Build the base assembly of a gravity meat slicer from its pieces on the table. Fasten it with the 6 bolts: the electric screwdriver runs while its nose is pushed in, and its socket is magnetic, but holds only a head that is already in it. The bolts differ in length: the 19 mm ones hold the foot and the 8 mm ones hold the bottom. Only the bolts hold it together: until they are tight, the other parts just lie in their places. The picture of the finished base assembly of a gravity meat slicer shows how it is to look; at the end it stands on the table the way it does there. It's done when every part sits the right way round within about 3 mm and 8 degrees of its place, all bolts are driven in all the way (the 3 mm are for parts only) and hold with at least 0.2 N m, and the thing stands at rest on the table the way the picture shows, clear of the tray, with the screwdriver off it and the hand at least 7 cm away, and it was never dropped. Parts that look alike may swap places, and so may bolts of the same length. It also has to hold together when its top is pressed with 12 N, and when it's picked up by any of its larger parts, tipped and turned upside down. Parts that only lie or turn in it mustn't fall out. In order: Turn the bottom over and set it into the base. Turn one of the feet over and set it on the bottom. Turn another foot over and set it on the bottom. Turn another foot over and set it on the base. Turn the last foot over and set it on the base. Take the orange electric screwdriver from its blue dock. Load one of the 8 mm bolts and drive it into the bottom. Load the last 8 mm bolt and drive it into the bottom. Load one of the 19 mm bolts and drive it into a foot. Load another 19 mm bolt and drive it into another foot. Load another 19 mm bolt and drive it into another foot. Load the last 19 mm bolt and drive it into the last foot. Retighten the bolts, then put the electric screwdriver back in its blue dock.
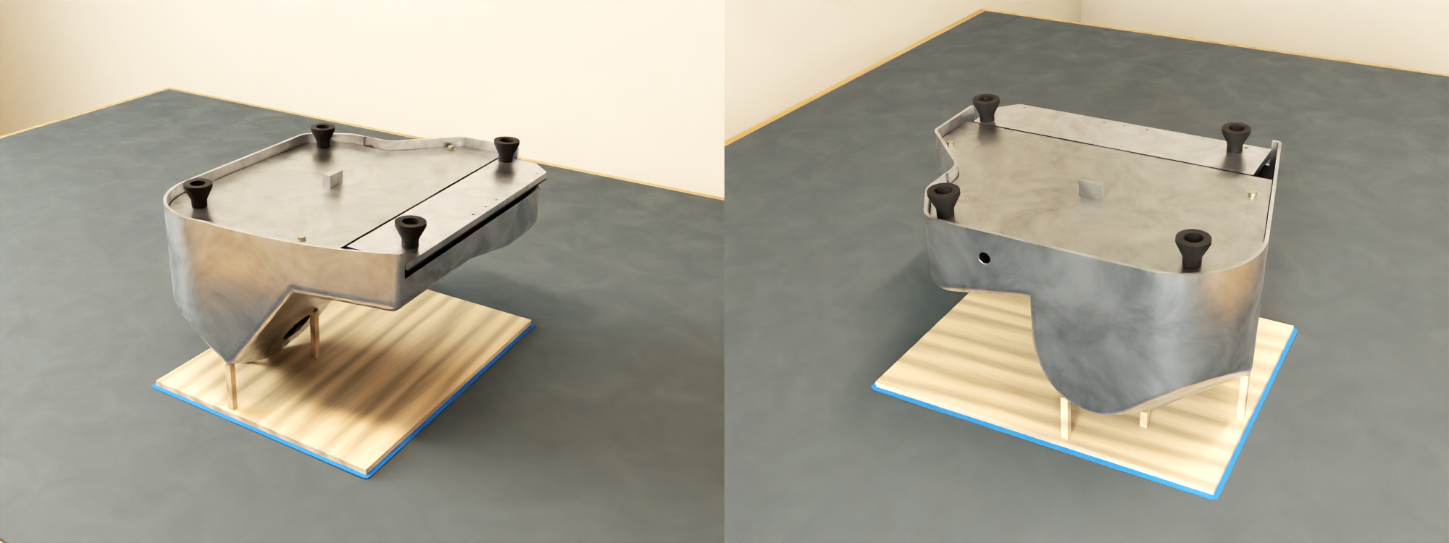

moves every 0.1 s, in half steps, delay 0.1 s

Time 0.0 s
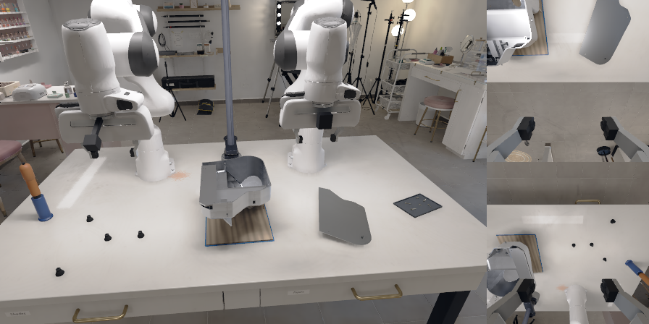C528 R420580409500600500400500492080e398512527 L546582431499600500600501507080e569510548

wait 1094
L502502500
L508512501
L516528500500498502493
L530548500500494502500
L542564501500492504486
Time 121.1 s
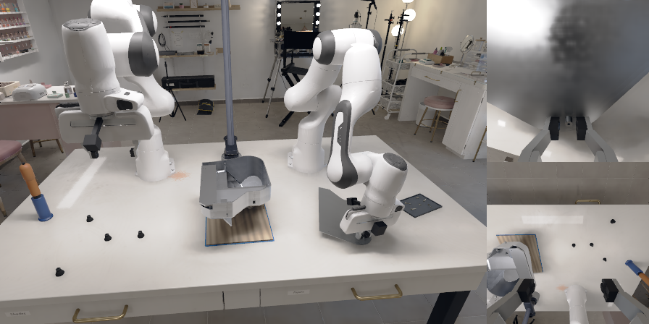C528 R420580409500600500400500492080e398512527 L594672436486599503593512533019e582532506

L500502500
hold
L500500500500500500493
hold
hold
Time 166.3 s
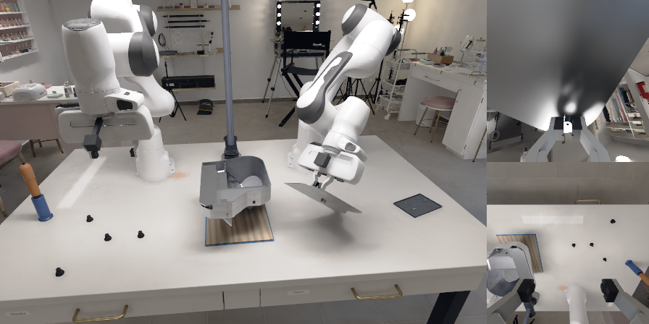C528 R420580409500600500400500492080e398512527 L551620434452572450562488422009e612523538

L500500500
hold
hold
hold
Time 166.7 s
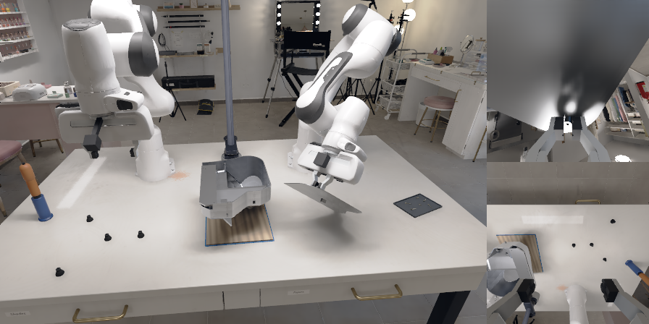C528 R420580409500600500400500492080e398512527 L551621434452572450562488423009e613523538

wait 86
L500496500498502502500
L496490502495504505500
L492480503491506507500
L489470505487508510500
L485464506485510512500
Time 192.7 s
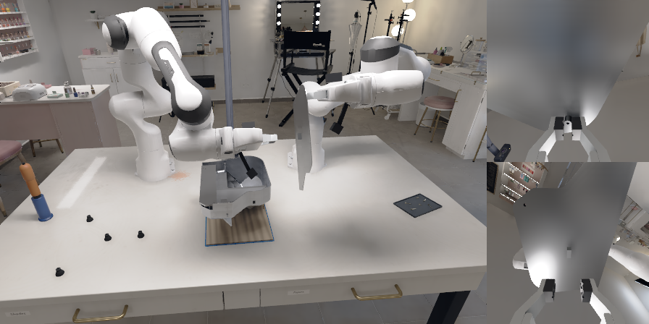C528 R521585444600495507496553585021e413518517 L539555445401510504493472404009e648564547

R549496506504500502500
R545498505504502503500
R532496502
R529498503
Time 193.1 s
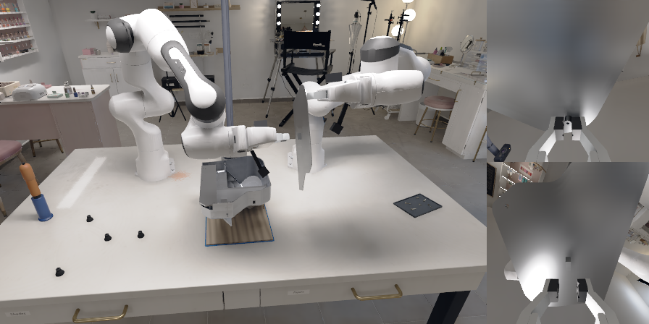C528 R531584445600497507496550586021e416519515 L539555445401510504493472404009e648564546

R529500503500500500503
R525498503
R518500502
R512500501500502500495
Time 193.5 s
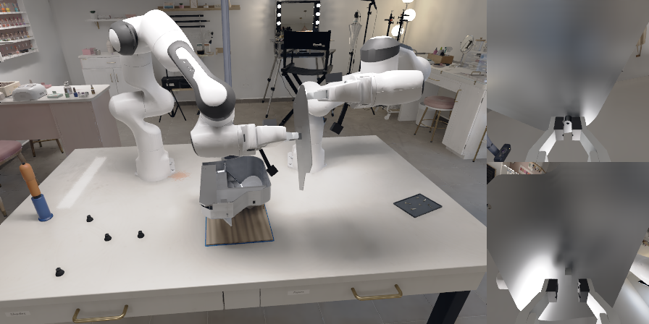C528 R536584446600497507495550586024e418521514 L539555445401510504493472404009e648564547

R508498501
R504498500
R502500500
hold
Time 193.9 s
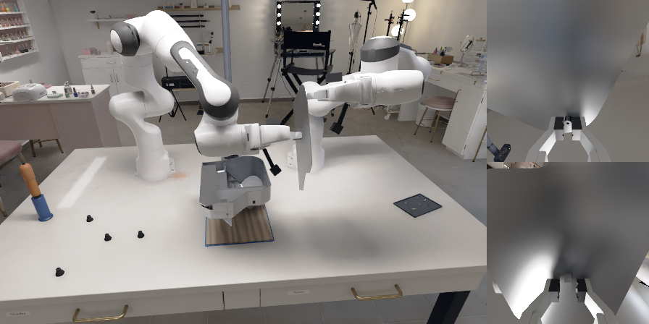C528 R538584446600497506496550586019e418521514 L539555445401510504493472404009e648564547

R500500500500500500493
hold
R500500500500500500497
hold
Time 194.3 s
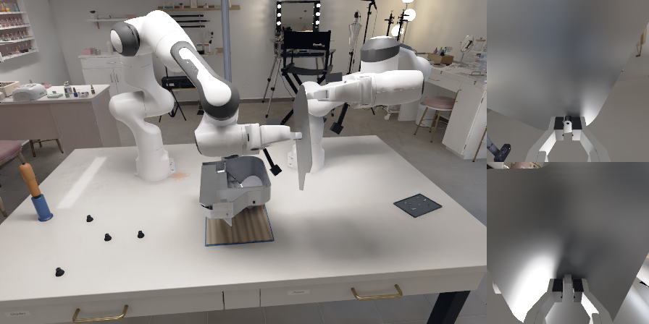C528 R538584446600497506496550586008e418521514 L539555445401509504493472404009e648564547

R500500500500500500492
hold
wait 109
L500500500500500500521
hold
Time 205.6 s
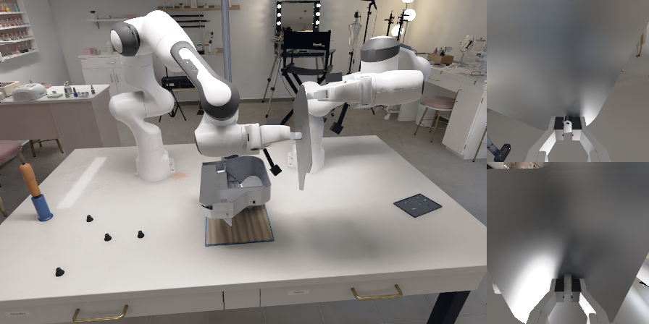C528 R538584446600497506496551586007e418521514 L539555445401509504493472404009e648564547

hold
R500496500
hold
hold
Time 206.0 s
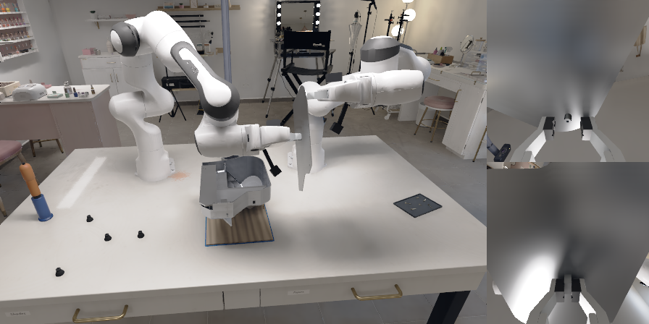C528 R538584446600497506496550586007e418521514 L539555445401509504493472404030e648564547

R500496500
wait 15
L500500500500500500505
L508500499
L520498500500500500507e501496510
R496498502498500502500 L536496498
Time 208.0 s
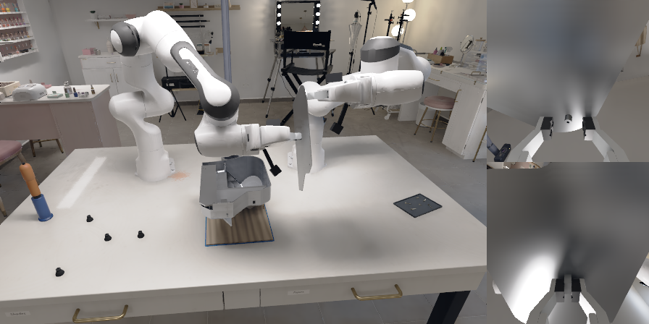C528 R538584446600497506496550586007e418521514 L540555445401509504493472404037e649564548

R491500507493500509500 L550494498500500500505
R485502510488498518500 L560494497
R478502515483498524500 L560496497
R472504518479498527500 L548496498
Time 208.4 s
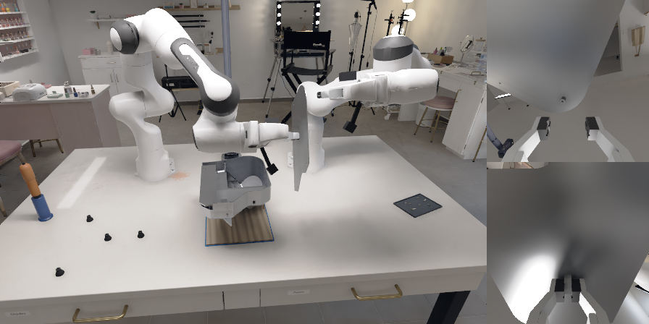C528 R535585447599507507490555583007e417518518 L551554445401509504494472404042e650565553

R472504520477496529500 L534496500
R472504520478494531500 L518498502
R470502518478494531500 L506500501500502500505
R470502518479492529500
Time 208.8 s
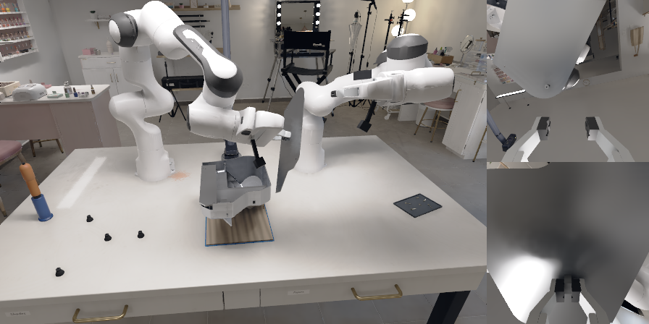C528 R529586451595530507474564572007e413514526 L558553445401509504493472404042e650566554

R472506520479490529500 L500500500500500500500
R472506520480490531500 L500500500500500500497
R470506520480490531500
R468504518481488528500
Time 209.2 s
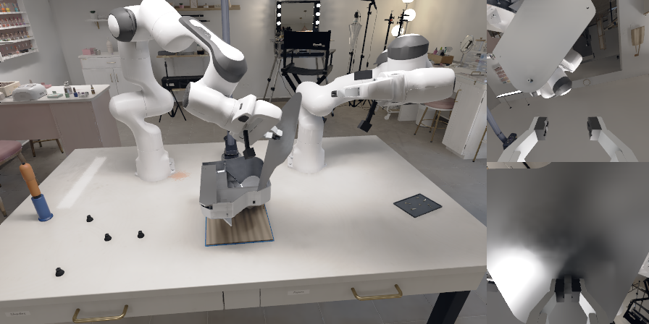C528 R522587455585552507455567559007e411512532 L558553445401509505493472404044e650566554

R468504518481486528500
R470504518484486530500
R470504520484486530500
R470504520484484530500
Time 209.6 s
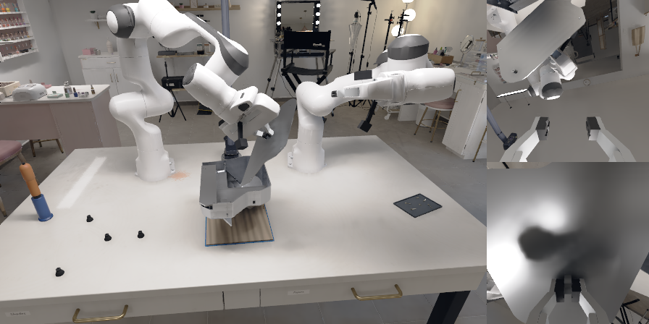C528 R516589458573568507438563547007e408511536 L558553445401509505493472404044e650566554

R470504520486482530500
R468502520488482530500
R468502520488482530500
R470504520488482530500
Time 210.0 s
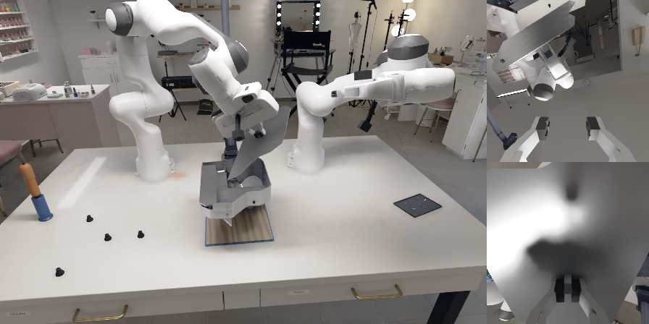C528 R509590463552585506418549529007e405509542 L558553445401509505493472404044e650566554

R470508518489480529500
R470516516491480529500
R468526516494480531500
R468546520494480531500
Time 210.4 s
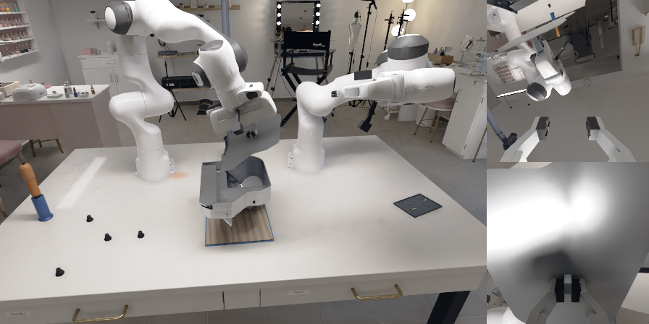C528 R502593467531595505406530513007e405509543 L558553445401509505493472404044e650566554

R470564520493480529500
R472582518497480527500
R474592515499482524500
R477588513498486520500
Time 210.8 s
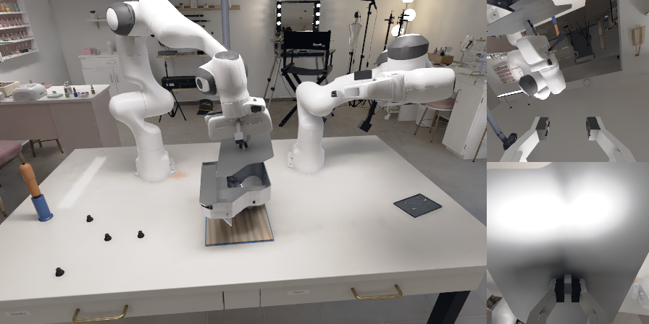C528 R496608471509599504400509497007e408510538 L558553445401509505493472404044e650566554

R485574512498490514500
R493556507499494508500
R496538502
R500520500
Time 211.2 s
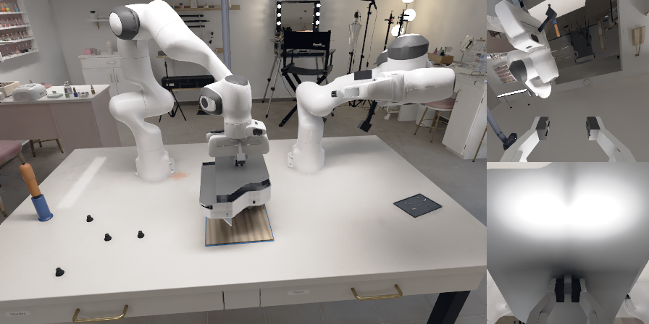C528 R493624473499600504400500490007e412512532 L558553445401509505493472404044e650566554

hold
R500498500
hold
hold
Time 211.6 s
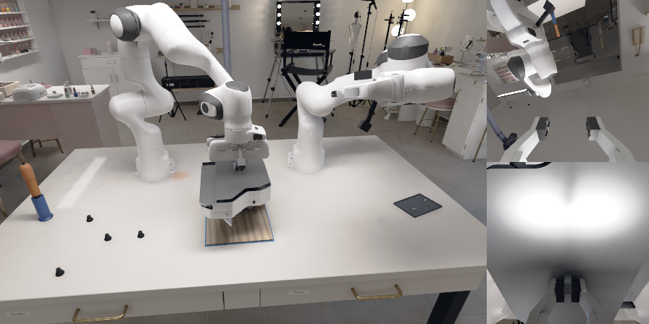C528 R493626473499600504400500490007e413513532 L558553445401509505493472404044e650566554

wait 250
R500498500
R502502500
R502506500502500498500
R500510500
R500510500
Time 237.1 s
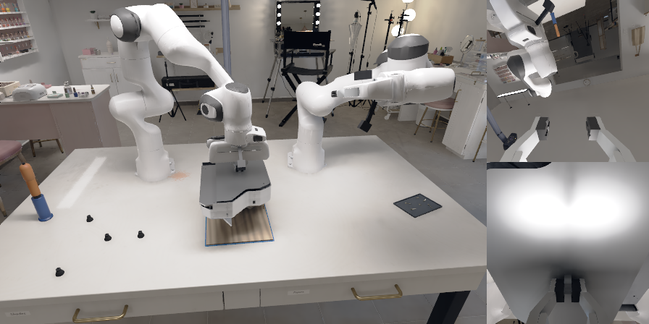C528 R493628473500600504400501490007e413513530 L558553445401509505493472404044e650566554

R500508500
R500504500
R500504498
hold
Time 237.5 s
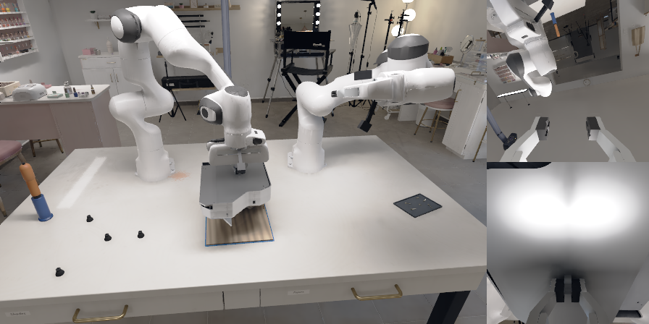C528 R493629472500600504400501490007e414513529 L558553445401509505493472404044e650566554

R502500498500500500500
R502498496
R502498496
R502498496
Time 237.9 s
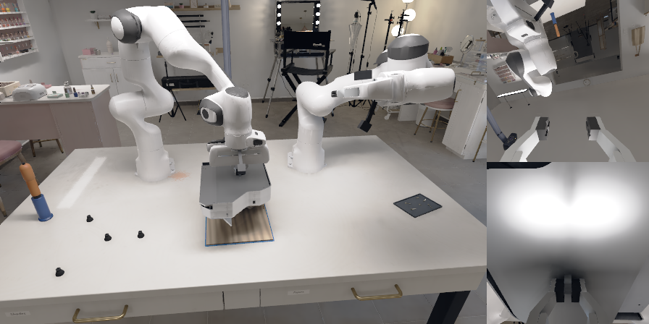C528 R493630472500600504400501491007e414514529 L558553445401509505493472404044e650566554

hold
R500500498
R500500498498500500500
R500500498
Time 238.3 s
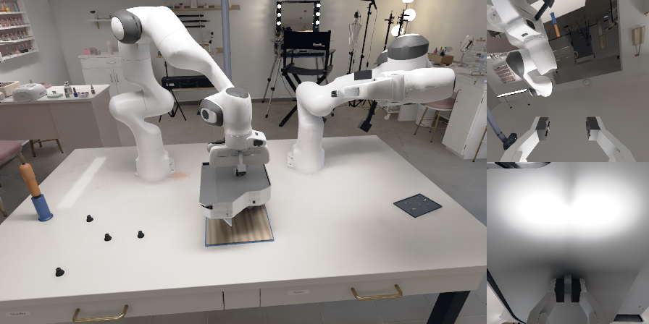C528 R494630472500600503400500490007e414514528 L558553445401509505493472404044e650566554

R500500498498500498500
R500500498
R500502498498500500500
R502502500498500500500
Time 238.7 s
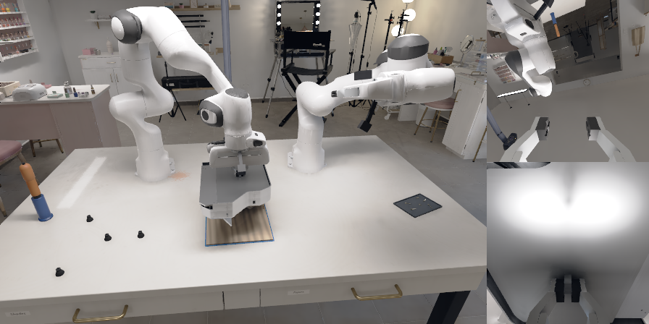C528 R494631472500600501400500490007e414514528 L558553445401509505493472404044e650566554

R502502500
R502504502
hold
R502504502498500498500
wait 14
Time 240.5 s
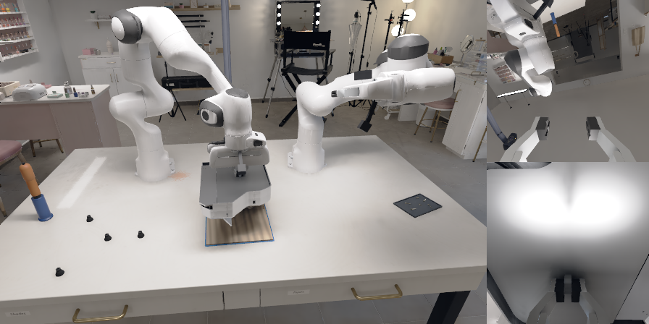C528 R494631472501600500400501490007e414514528 L558553445401509505493472404044e650566554

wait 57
R504504503
hold
hold
R502504502500500500522
hold
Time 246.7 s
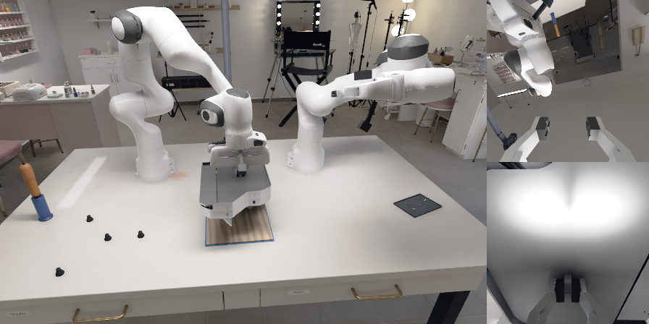C528 R494631472501600500400501491007e415514528 L558553445401509505493472404044e650566554

hold
hold
hold
hold
hold
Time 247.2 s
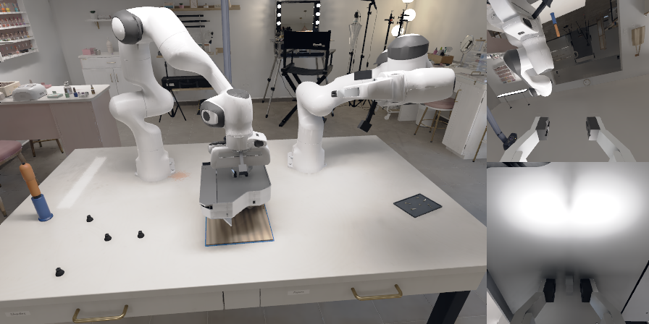C528 R494632472501600500400501491029e415514528 L558553445401509505493472404044e650566554

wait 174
R500494500
R500482500
R496464498
R485448496500498500500
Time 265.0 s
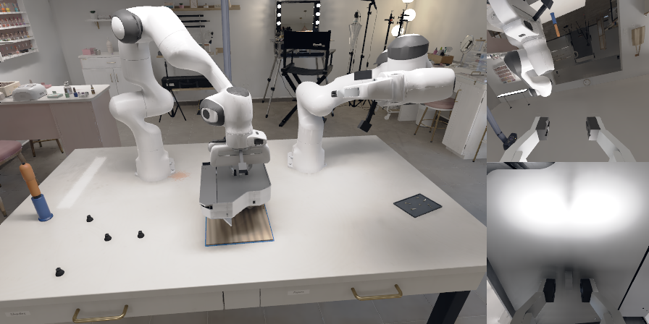C528 R494628472501600500400501490029e413513530 L558553445401509505493472404044e650566554

R469440490500496500505
R445444482500492500500
R427456477500490500500
R416468474502490500500
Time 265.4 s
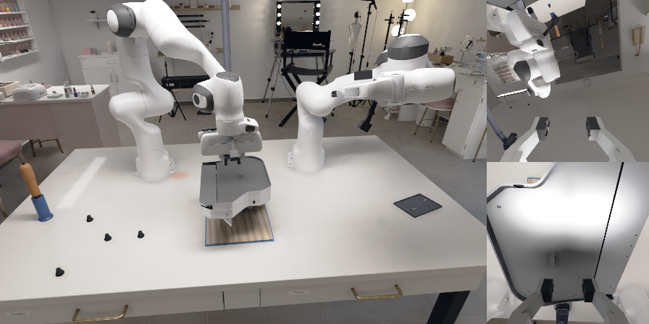C528 R483616468501600499401501485034e406510541 L558553445401509505493472404044e650566554

R412480472502490502500
R410488473500490502500
R406496471500490502500
R404500471500488502500
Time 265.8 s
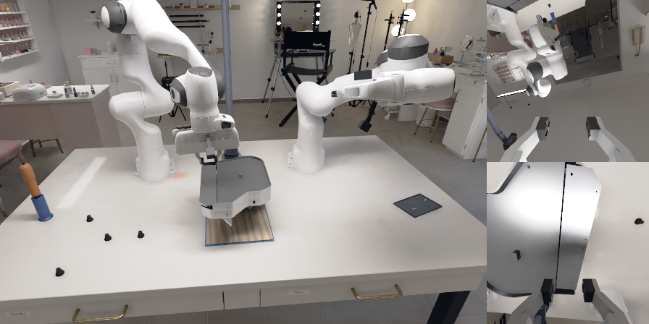C528 R464613462501600500403501477034e400509548 L558553445401509505493472404044e650566554

R404502471500490502500
R406502469500490500500
R405502467500490500505
R406506469500490502500
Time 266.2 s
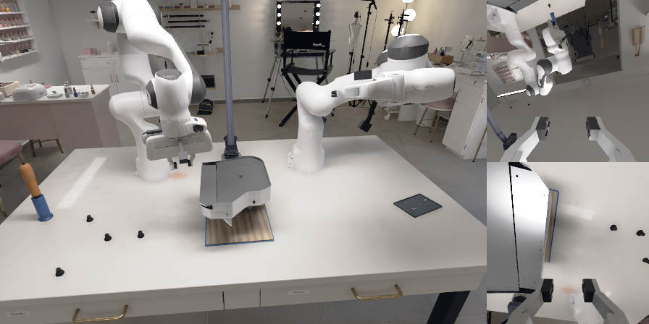C528 R443614456501600500405501468034e396508550 L558553445401509505493472404044e650566554

R408514473498488502503
R412526474498488502500
R420540475498488502500
R429558478500488502500
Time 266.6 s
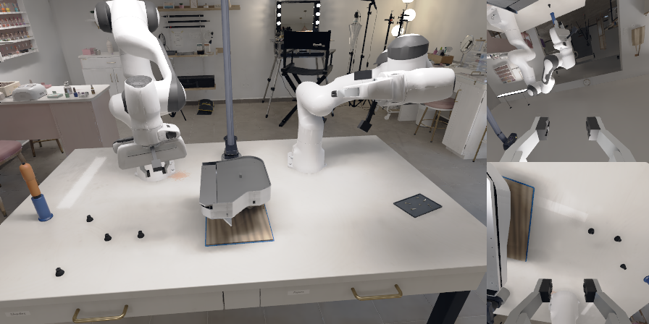C528 R424619450500600499409500459037e394508548 L558553445401509505493472404044e650566554

R441574481500488500500
R452584484500488500500
R462590486498488502503
R469594492498490502500
